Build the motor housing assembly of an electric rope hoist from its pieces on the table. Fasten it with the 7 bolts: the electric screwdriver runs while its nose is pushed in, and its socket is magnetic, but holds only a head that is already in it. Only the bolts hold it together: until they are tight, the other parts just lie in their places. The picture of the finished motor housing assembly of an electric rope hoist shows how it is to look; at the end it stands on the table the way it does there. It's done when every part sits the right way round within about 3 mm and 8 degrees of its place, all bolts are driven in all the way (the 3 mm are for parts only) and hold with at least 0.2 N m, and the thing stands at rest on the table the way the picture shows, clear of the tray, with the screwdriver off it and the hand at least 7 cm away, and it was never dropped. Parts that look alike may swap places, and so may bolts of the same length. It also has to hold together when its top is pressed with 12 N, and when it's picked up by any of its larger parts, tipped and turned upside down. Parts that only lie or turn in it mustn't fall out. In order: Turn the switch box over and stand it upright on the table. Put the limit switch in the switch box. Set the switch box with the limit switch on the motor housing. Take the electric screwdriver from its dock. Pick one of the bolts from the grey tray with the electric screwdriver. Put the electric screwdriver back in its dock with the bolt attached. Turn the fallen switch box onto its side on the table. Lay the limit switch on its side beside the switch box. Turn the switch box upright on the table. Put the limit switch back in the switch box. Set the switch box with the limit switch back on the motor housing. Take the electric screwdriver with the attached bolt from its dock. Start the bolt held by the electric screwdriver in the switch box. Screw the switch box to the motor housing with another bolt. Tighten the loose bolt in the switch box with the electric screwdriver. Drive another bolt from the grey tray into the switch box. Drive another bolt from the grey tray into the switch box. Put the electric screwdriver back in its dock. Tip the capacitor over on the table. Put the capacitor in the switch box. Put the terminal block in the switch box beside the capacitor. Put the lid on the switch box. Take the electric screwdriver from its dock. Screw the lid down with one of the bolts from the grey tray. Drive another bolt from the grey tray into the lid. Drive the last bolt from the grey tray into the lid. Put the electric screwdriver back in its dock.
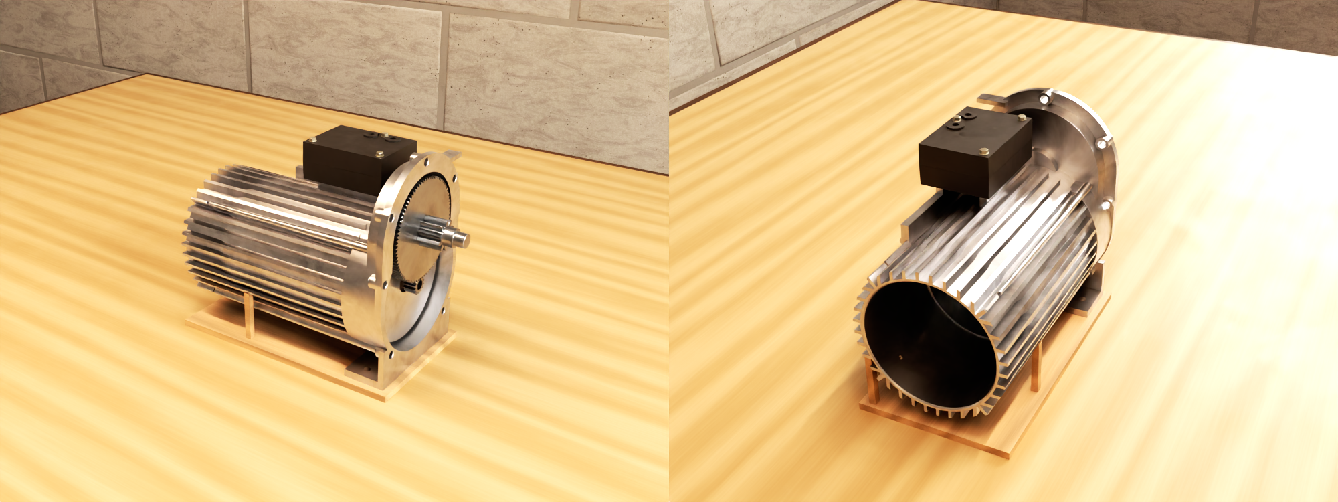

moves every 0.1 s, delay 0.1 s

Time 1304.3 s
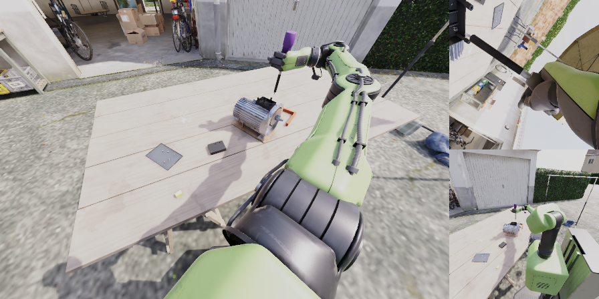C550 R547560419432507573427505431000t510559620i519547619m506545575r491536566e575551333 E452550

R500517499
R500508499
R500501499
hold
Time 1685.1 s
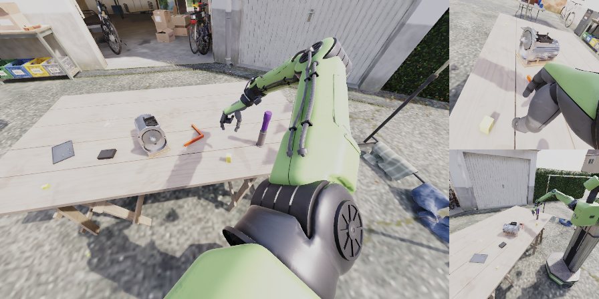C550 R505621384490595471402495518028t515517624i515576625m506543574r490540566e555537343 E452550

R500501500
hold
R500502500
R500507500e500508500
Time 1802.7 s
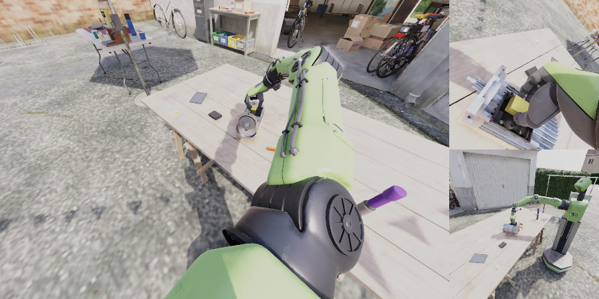C550 R537615417508600501407507537024t515526625i524565625m506566624r490541561e553541344 E452550

R500500500t500504499i500499500m500499500
Rt501506499i500498499m500498499r500500499
Rr500500498
Rr500500498
Rt500507499r500500498
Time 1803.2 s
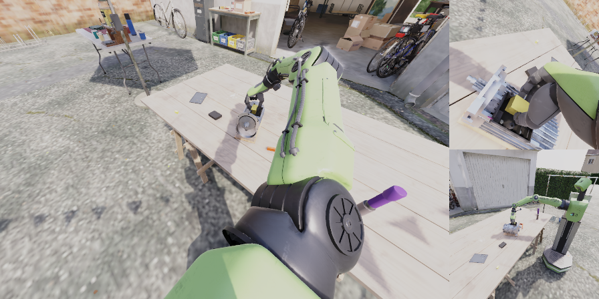C550 R537615417508600501407507537023t516527624i524565625m506565625r490541562e553541344 E452550

Ri500497500m500497500r500501498
Rm500497499r500501498
hold
Rt500504499i499498499m500499499
Rt500503499i499499499r500499501
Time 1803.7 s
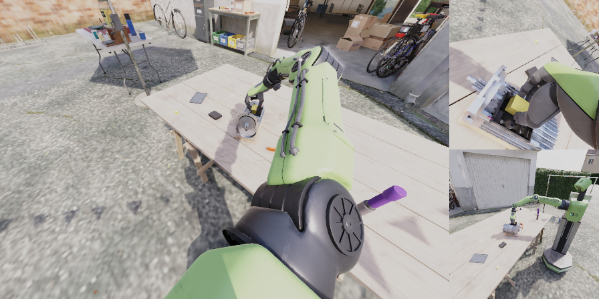C550 R537615417508600501407507537023t515528624i524565626m507565625r490542559e553541344 E452550

Rt500502499r500499502
Ri500499500r500499503
Rt500505499i500498500
Rt501508499i500497500m500498500r500500499
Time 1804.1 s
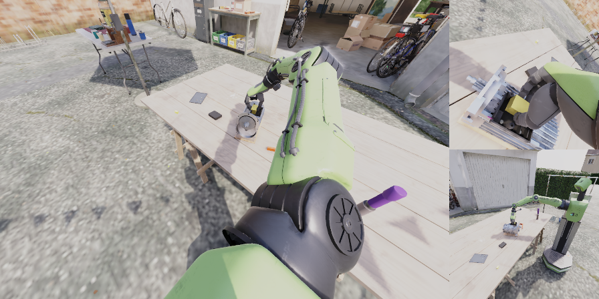C550 R537615417508600501407507537024t515527624i523565625m507565625r490541561e553541344 E452550

Rt501509498i500497499
Rm500497499r500500497
Rt500506499m500498499r500501498
Rt500504500i500498500
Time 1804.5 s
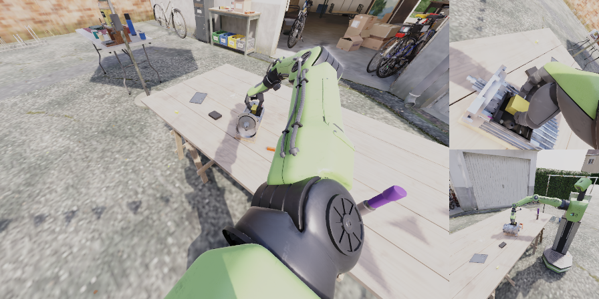C550 R537615417508600501407507537022t516528624i524565625m507566625r490541559e553541344 E452550

Rt500504499m499499500r500500501
Rt500504499
Rt500503499m500499500r500499502
Rt500502500i500499500m500499500r500500502
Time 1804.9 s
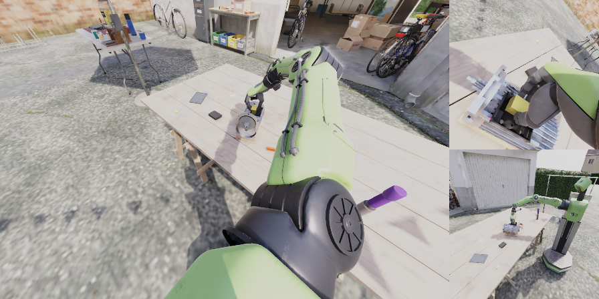C550 R537615417508600501407507537023t515527624i524565626m506566625r490541560e553541344 E452550

Rr500500503
Rt500502500
Rt500501500
Ri500500499m501500500r500500499
Rt500499500i500501500m500501500
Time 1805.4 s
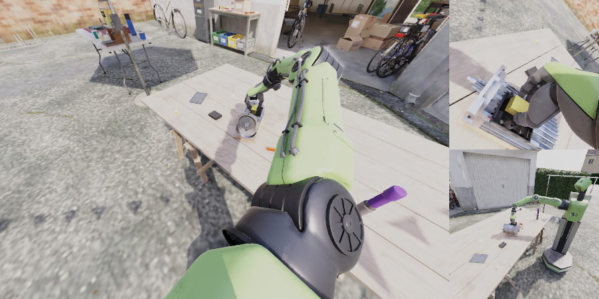C550 R537615417508600501407507537024t515526625i524565626m506566626r490541562e553541344 E452550

Rt500498500i500503500m500503500
Rt500497500i500504501m500504500
Rt500496500i500504500m500504500
Rt500498500i500503500r500500502
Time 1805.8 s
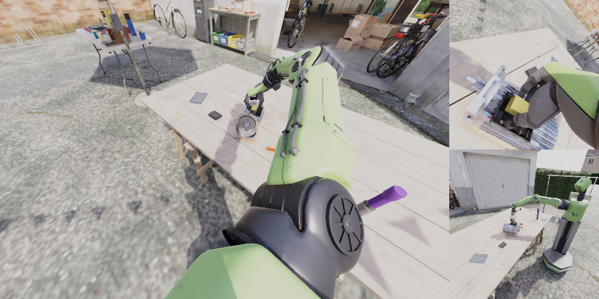C550 R537615417508600501407507537029t515524625i524568626m506568626r490541561e553541344 E452550

Rr500499503
Rt500501500r500499503
Rr500500502
Ri500499500r500500502
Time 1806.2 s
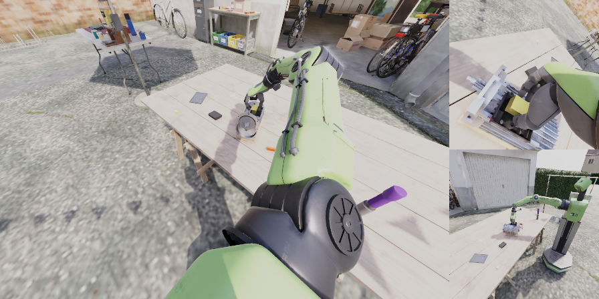C550 R537615417508600501407507537033t515523625i524571626m506571626r490540564e553541344 E452550

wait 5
R500499500
R500496500
R499492500499499501500
R499488500498499501500
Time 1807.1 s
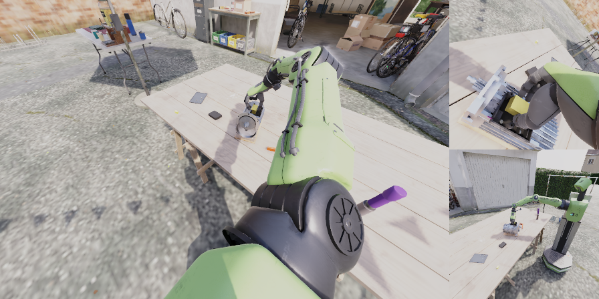C550 R537615417508600501407507537032t515523625i524570626m506571626r490540566e553541344 E452550

R500486502
R501484505500500500500e495498501
R503481511503502498500
R505477518507503496500
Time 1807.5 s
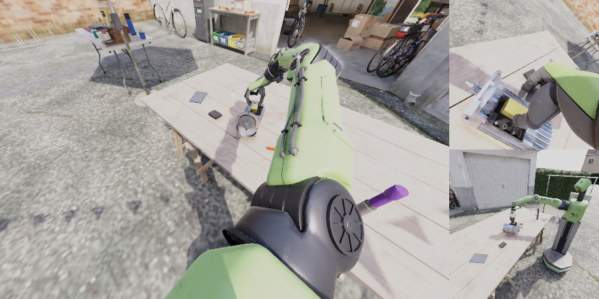C550 R537608418507600500407507536032t515523625i524570626m506571626r490540566e552540344 E452550

R504481517507503497500
R502491509
hold
hold
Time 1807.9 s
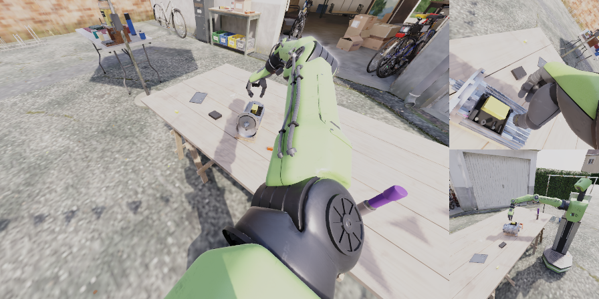C550 R539601424511599507409507540032t515523625i524570626m506571626r490540566e550539345 E452550

hold
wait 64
Rt500499500i500502500m500499499
Rt500493501i499510502m499493497
Rt500481501i497522501m499478480
